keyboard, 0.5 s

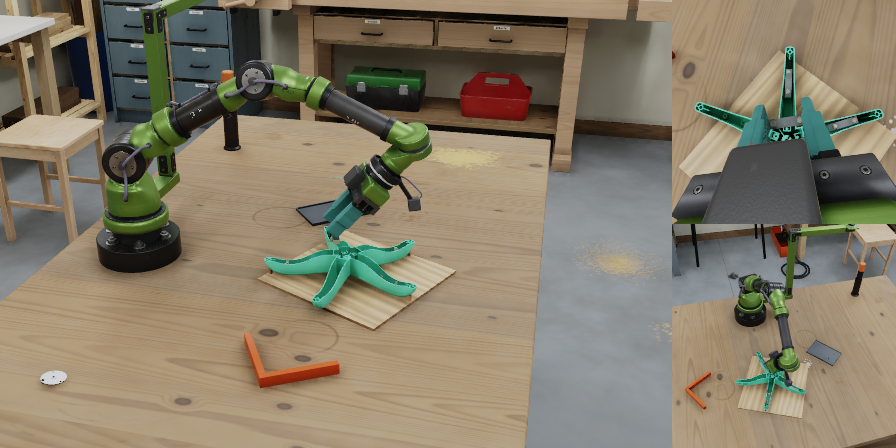R -8 687 1425, -67 74 -1, -12 -10 99, 38. Camera 809, 0 44 90, 100 1 0

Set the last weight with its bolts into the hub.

> a3 f20 s65 i1 e19 x3
